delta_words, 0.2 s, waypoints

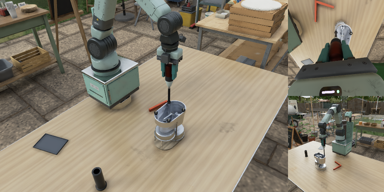R 83 506 788, 1 100 0, 85 -1 -52, 37. Camera 848, -3 62 79, 100 5 0

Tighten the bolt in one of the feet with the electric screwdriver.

R down 1 tipaway 0 close 10
